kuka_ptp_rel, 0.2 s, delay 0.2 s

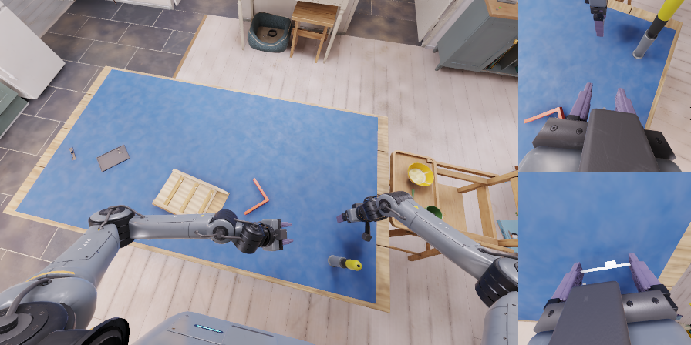R joints 55 48 -99 75 -49 -13 98, 420 -357 47, -1 1 -100, 28 -96 -1, 85. L joints 27 31 -80 116 -25 -46 37, 289 -79 196, 25 -60 -76, -96 -24 -12, 44. Torso joints 745. Base. Camera 215 12 932, 35 8 -93, 21 -98 0

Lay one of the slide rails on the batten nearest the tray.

R: PTP_REL {A1 1.18, A2 -2.21, A3 0.69, A4 -0.14, A5 -2.99, A6 7.60, A7 -7.76}
R: GRIP(74.9)
L: PTP_REL {A1 1.75, A2 5.74, A3 -0.61, A4 -1.77, A5 2.21, A6 12.73, A7 -13.60}
L: GRIP(29.3)
